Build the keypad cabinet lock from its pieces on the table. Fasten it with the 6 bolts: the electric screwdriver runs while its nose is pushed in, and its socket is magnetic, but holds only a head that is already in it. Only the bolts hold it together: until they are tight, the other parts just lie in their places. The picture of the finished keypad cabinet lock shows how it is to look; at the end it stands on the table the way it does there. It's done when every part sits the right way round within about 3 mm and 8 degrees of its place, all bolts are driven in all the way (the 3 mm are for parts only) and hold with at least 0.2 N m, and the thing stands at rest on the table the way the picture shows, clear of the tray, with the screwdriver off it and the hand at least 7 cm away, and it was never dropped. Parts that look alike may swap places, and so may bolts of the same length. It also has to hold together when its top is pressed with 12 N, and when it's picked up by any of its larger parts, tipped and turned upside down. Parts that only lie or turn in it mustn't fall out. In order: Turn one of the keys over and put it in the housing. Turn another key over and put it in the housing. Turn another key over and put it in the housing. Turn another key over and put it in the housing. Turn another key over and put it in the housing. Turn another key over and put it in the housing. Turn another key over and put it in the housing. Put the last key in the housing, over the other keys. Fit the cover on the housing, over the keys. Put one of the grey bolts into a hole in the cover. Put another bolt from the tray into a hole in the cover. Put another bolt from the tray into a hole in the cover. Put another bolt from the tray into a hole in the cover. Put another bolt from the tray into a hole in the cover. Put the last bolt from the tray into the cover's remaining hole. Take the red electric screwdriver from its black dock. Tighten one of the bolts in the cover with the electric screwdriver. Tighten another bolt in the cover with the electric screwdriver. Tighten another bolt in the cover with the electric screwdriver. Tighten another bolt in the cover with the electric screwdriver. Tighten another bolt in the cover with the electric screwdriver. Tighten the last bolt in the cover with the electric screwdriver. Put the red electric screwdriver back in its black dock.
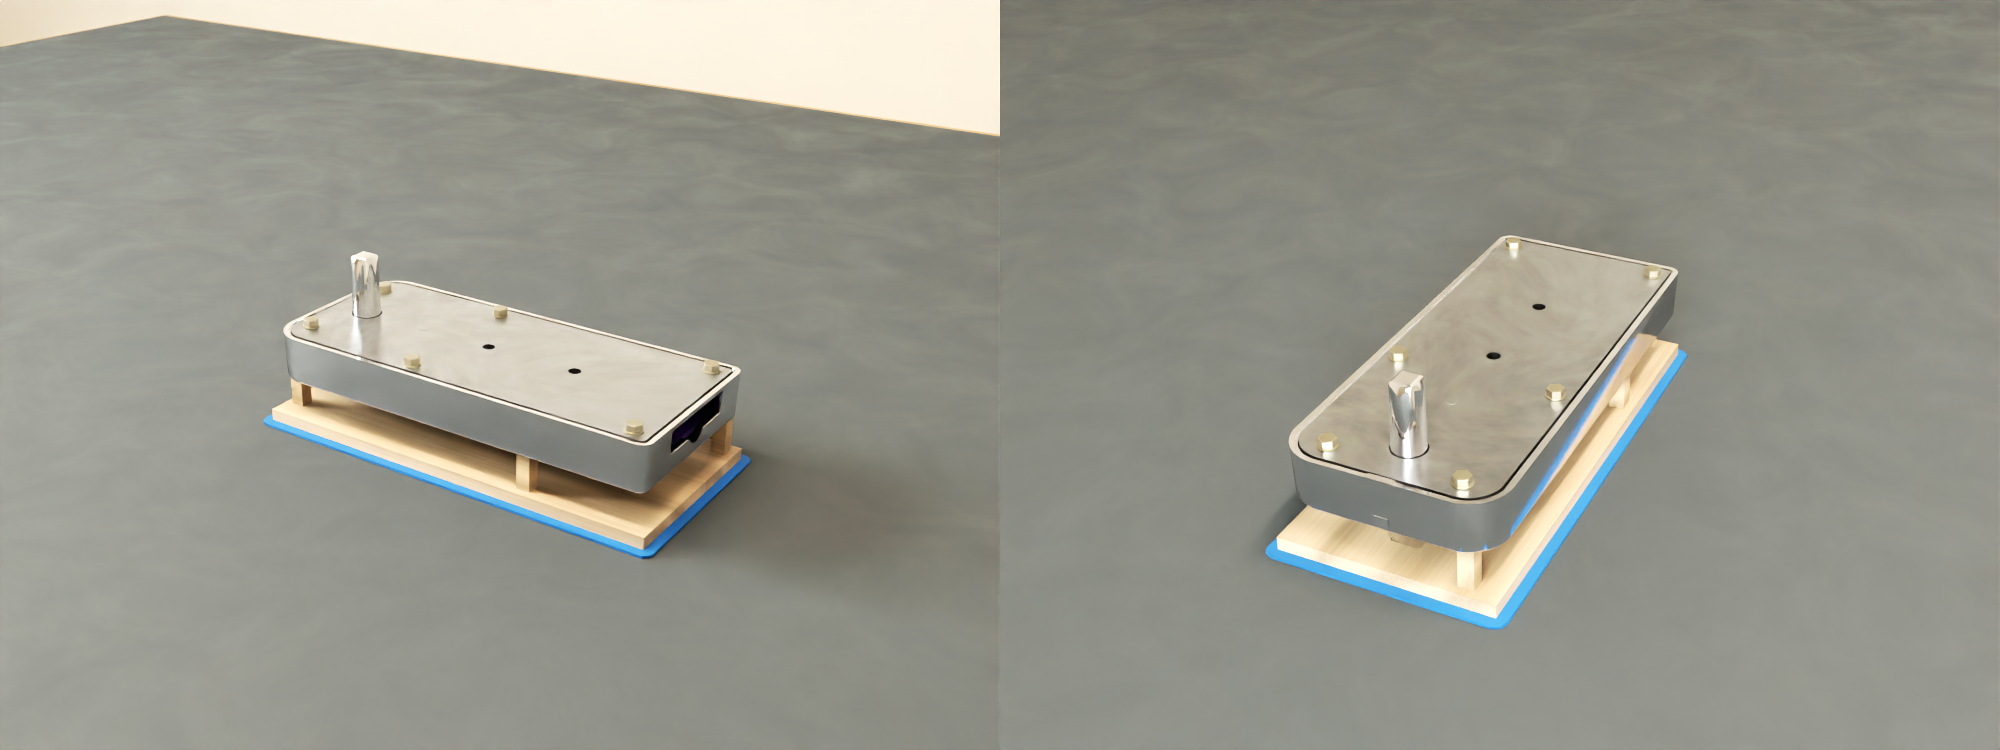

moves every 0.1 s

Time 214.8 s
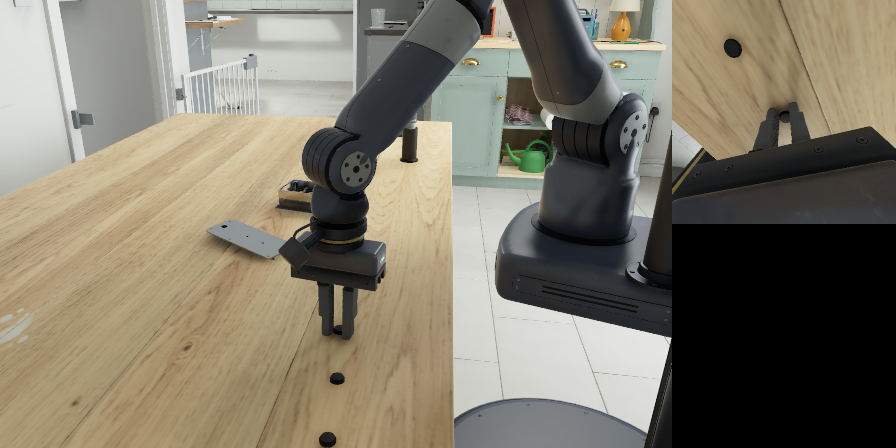C522 R500605413499600498406500534017e549483444

R501483516491500504500
R501481523487500505500
R502484529484500505500
R502488533483501506500
R502493535483501507500
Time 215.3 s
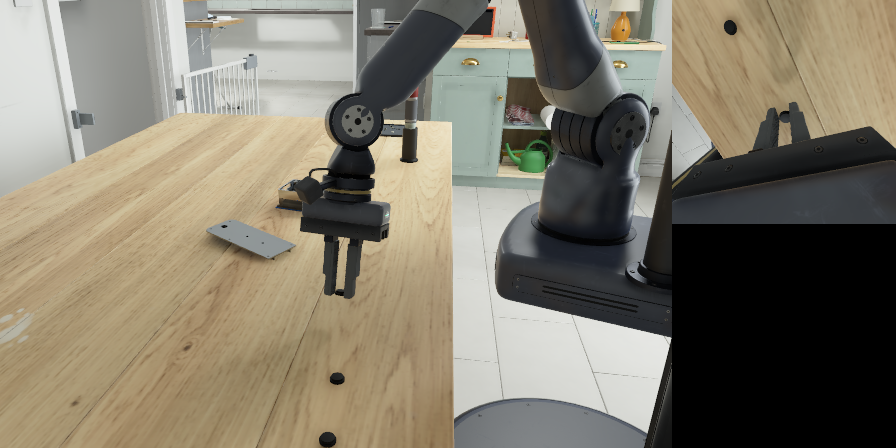C522 R500597426491596474406500534017e555474459

R503496537482500507500
R503498538482500507500
R503498538483501507500
R503498537483501507500
R502498537483500507500
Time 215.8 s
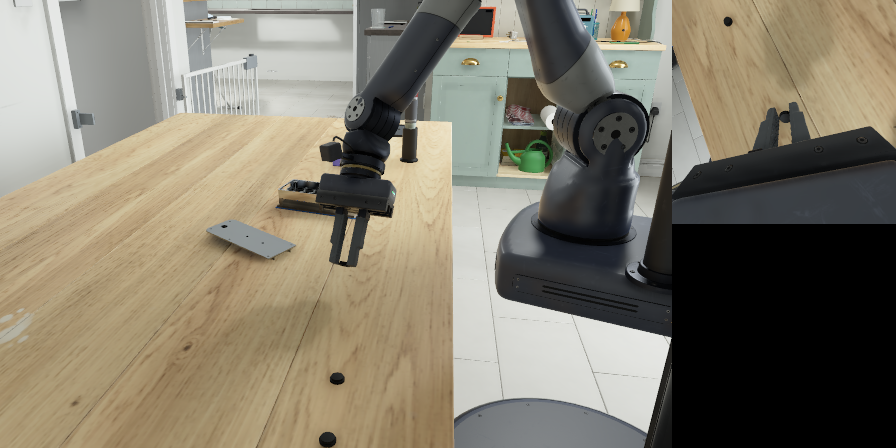C522 R502595446479580444407500536017e553473478

R501499537483500507500
R502501536483500507500
R503505534483500507500
R503510528486501506500
R502512520489501505500
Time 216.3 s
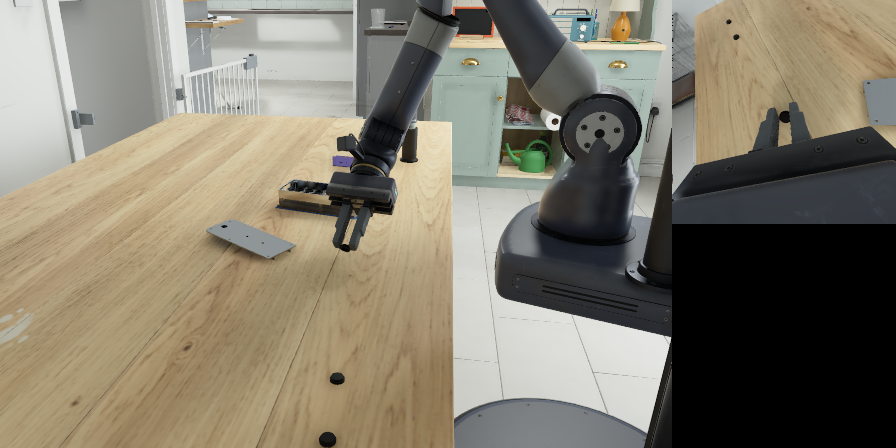C522 R502597465470557423407500537017e544484500

R502512513493500503500
R502511509
R503508507499500501500
R504505507
R503503507
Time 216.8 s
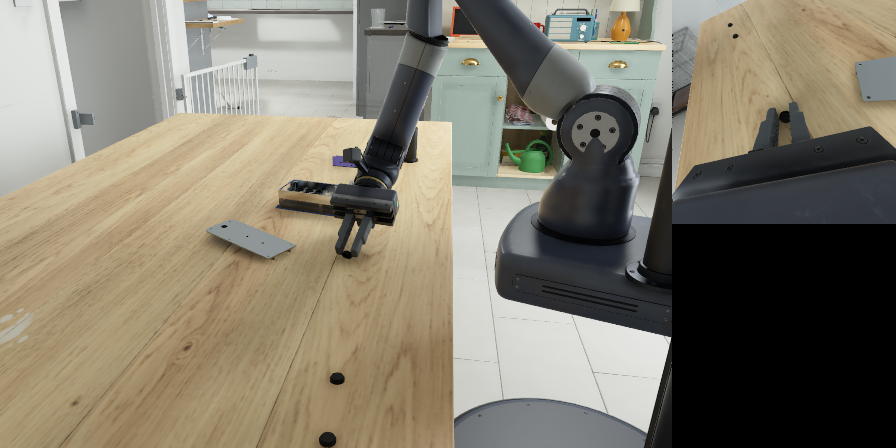C522 R503603470468550420407499537017e541491508

R503502507
R504502508
R504503509
R504503509
R503502508
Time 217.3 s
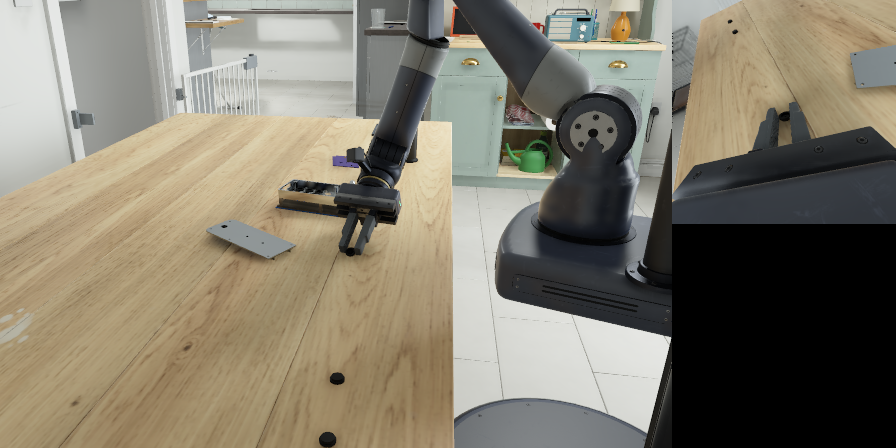C522 R505604475468550419407500537017e542492512

R503501506
R503501505
R502500504
R502500503500500500510
hold
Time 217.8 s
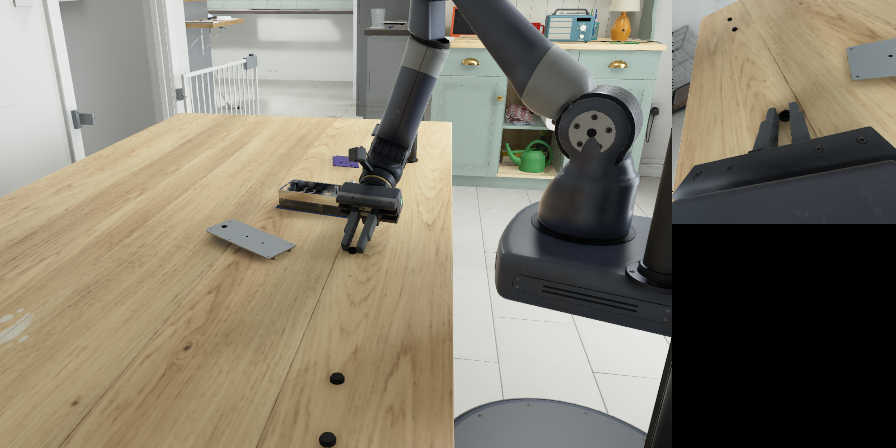C522 R506604477468550419407500537019e542493514

hold
hold
hold
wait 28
R501500499501499499500
R501499499503499498500
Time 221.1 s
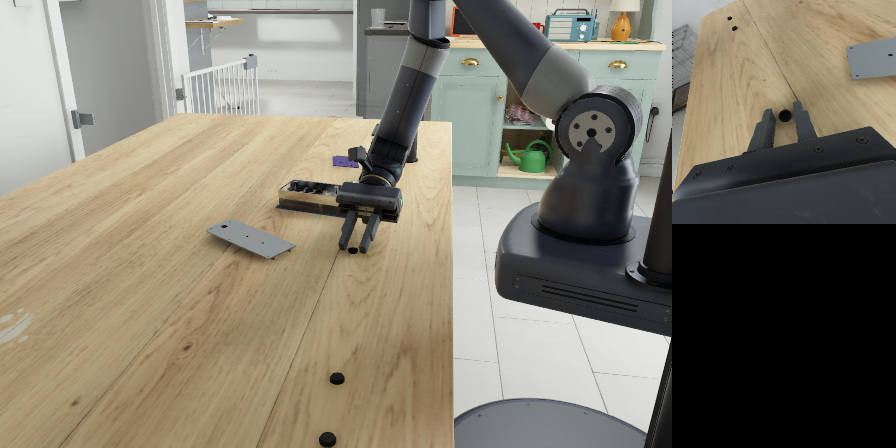C522 R506604477469551420407500537027e542493513

R501498499507500497500
R501498499511500496500
R501499500515500494500
R501499501516500493500
R501499501516500494500
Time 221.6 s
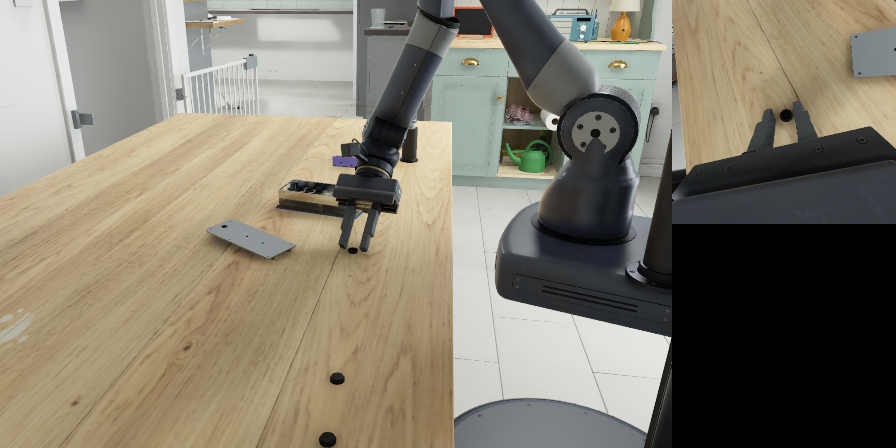C522 R506604477474571434407500537027e547484504

R500500501516500494500
R501501501517500493500
R501501501517500493500
R501500501516500494500
R501500501516500494500
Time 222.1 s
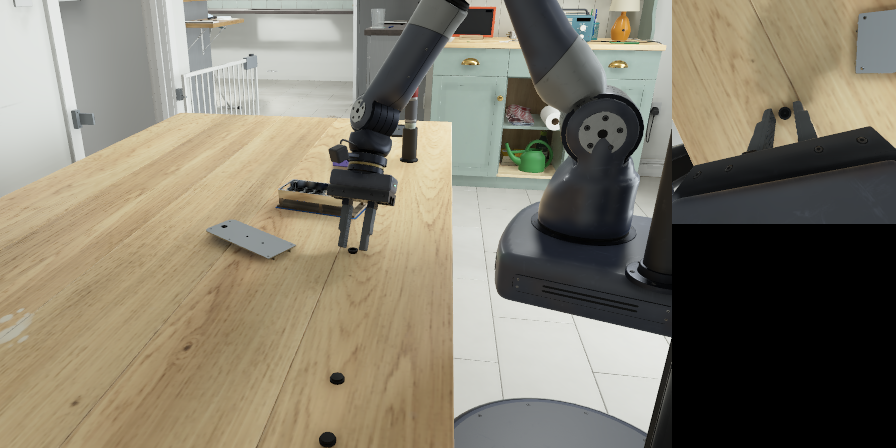C522 R506604478484590459407500537027e551476492

R501501501516500493500
R501501501516500493500
R501500501516501494500
R501500501517501494500
R501500501516500493500
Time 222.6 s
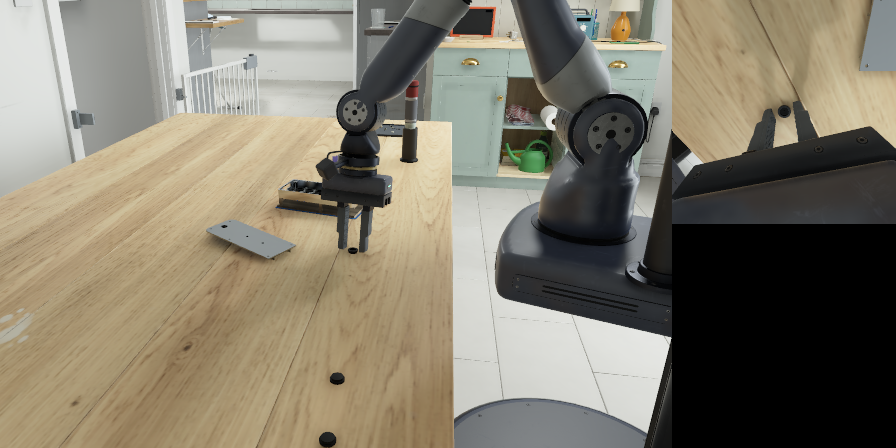C522 R506605478495599489407500537027e552474481

R501500501513500494500
R501500501509500497503
R502501501505500498500
R501501501502500499497
R501501500
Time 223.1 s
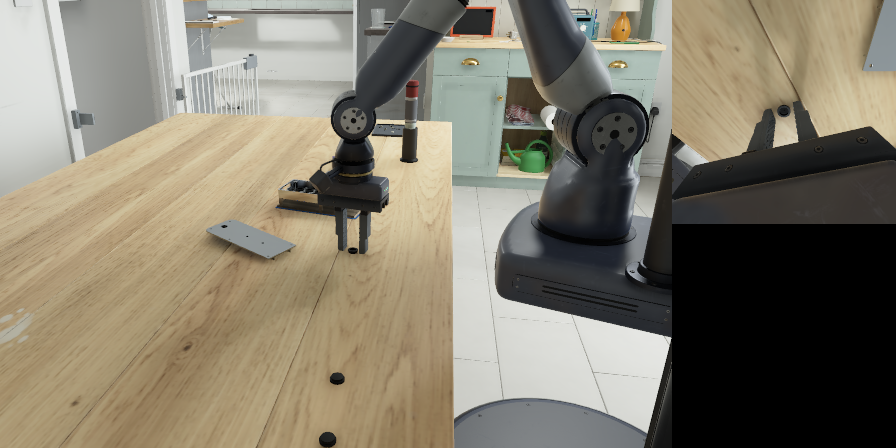C522 R506605478500600501407500537027e551475477

R501501500500500501497
hold
hold
hold
R501500500499500500497
hold
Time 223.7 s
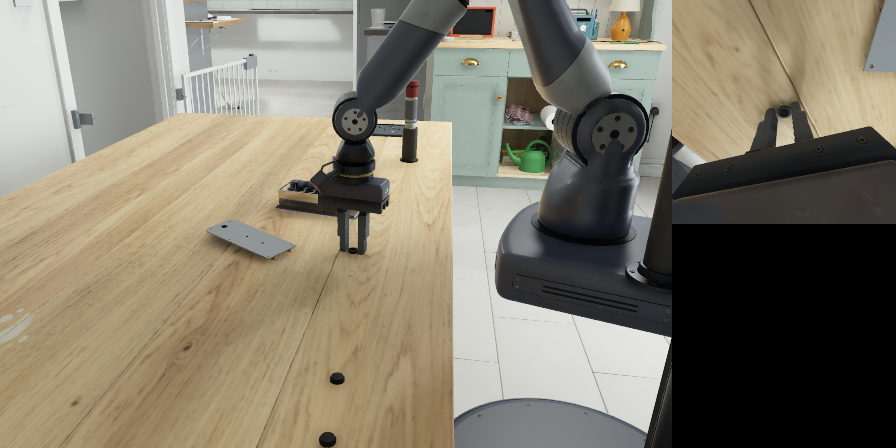C522 R506606478500600500407500537022e551475477

R500500501500500500497
R500499501
R501499500500500500497
hold
R501500500500500500497
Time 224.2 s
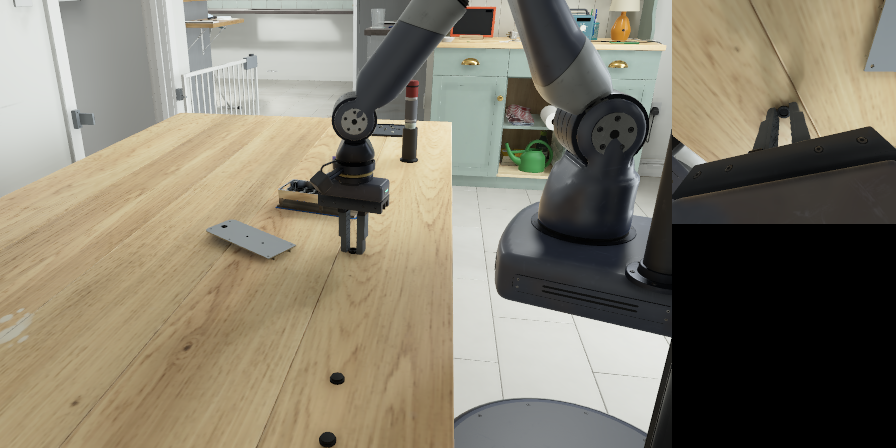C522 R506606478500600500407500537017e551475477

hold
R500498501
R500496501
R500491504
R499484508
R497477516
